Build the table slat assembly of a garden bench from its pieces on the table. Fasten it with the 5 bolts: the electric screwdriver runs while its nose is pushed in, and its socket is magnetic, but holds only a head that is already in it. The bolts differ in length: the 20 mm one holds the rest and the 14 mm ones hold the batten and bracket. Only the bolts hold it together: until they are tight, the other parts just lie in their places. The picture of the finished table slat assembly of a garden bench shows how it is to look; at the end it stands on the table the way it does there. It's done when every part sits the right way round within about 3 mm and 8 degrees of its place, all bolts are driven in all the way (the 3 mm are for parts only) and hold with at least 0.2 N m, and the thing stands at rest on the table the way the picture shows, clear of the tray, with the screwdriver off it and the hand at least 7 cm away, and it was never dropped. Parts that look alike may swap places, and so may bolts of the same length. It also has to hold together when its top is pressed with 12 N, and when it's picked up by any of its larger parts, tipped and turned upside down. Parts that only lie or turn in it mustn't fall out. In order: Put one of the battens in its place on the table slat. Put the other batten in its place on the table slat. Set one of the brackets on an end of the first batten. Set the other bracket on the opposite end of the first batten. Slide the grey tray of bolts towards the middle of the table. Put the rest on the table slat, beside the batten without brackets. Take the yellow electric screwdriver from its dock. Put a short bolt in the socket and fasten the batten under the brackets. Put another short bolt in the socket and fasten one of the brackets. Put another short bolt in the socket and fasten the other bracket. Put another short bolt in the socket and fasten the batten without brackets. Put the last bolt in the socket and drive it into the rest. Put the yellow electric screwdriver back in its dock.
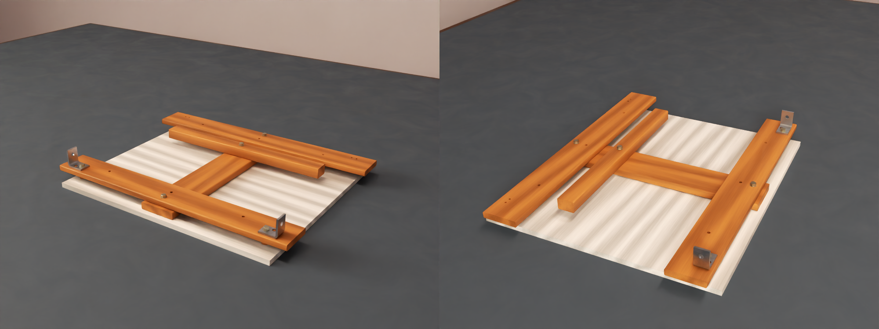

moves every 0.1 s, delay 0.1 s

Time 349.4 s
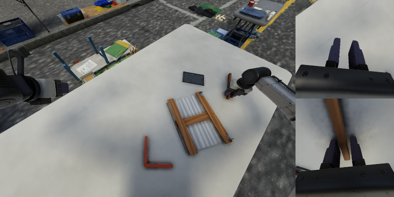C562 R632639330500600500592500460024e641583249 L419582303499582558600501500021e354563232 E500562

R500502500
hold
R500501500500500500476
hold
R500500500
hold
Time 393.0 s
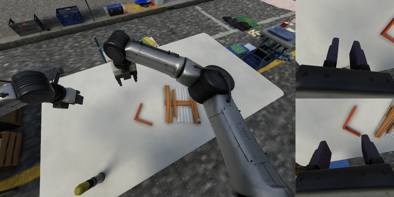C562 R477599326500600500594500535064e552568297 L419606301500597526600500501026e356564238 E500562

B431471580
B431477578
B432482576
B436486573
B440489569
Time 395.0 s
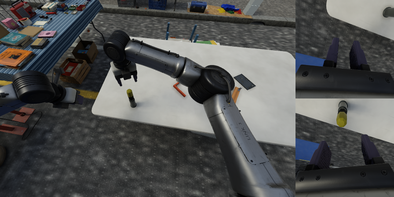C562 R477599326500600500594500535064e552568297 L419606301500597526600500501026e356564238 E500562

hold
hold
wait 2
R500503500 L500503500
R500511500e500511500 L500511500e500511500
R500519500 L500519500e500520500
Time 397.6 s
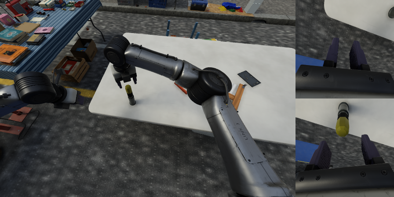C562 R476603325500600500593500536064e551571297 L419607302500597526600500501026e356565238 E500562

R500506500
hold
hold
hold
hold
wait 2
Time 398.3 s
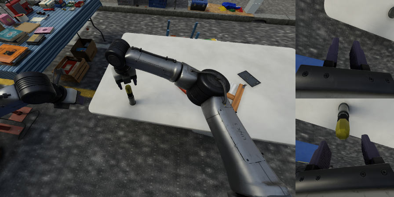C562 R476605325500600500593500536064e552572297 L419607302500597526600500501026e356565238 E500562

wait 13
R499502499500502500500
R499505499500504500500
R498511499500507500500
R498518499500509500500
R499524499500510500500
R499527499500508500500
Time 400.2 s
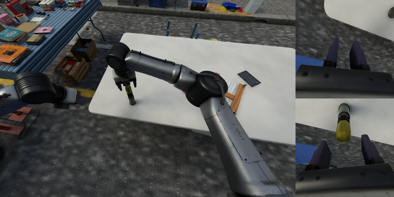C562 R475610324500600500596500527064e551575297 L419607302500597526600500501026e356565238 E500562

R499527500500505500500
R499525500
R500520500500501500500
R500515500
R500509500
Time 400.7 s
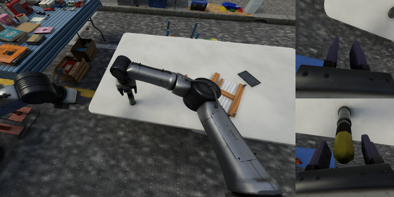C562 R474622324500600500598500519064e551582296 L419607302500597526600500501026e356565238 E500562

R500505500
hold
hold
R500500501500500500460
R500500500500500500460
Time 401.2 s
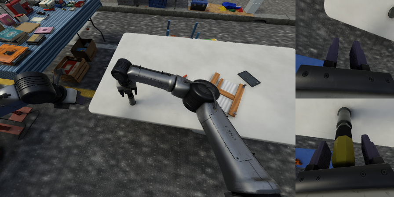C562 R474625324500600500598500519064e551584296 L419607302500597526600500501026e356565238 E500562

R500500500500500500460
hold
hold
R500500500500500500460
R500500500500500500460
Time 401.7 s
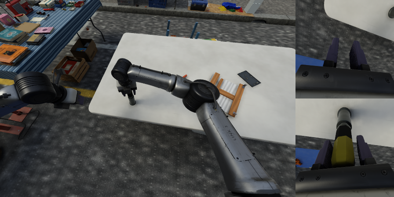C562 R474625324500600500598500519042e551584296 L419607302500597526600500501026e356565238 E500562

R500500500500500500462
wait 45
R500499500
R500498500
R500495500
R500488500e500490501
R500481500 L500500500
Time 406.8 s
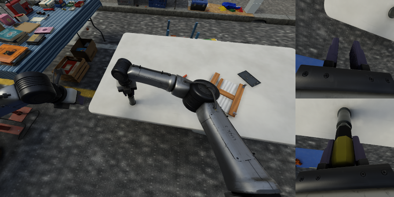C562 R475625324500600500598500519032e551584296 L419607302500597526600500501026e356565238 E500562

R500473501
R500468501
R500462500
R502462500
R506464499500499500500
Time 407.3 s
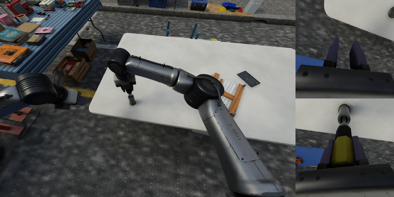C562 R475612324500600500598500519032e551577297 L419608301500597526600500501026e356565238 E500562

R513469497
R523477494500498500500e524481502
R533484491500496500500e536479501 Le500503500
R542490490500495500500
R547496488499495499500
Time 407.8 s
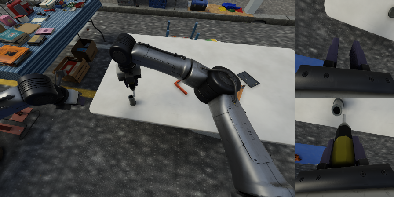C562 R483599322500600500598500522032e560568297 L419609302500597526600500501026e356565238 E500562

R549495487500495500500e550493494
R548497488500495500500e552486490
R549496487500494500500
R550497486499494499500
R549496487500495500500e547499483
